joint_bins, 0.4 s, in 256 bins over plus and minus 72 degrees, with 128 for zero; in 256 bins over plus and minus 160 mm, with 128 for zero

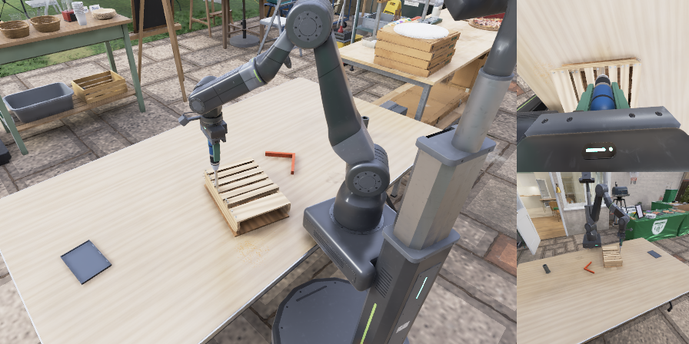R joints -50 33 87 1 59 -40, 417 326 988, -1 1 -100, 100 -2 -1, 32. Torso joints 473. Base. Camera -498 633 1645, 71 -36 -61, -46 -89 0

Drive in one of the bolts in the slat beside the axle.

128 128 128 128 127 128 0 128 128 128 128
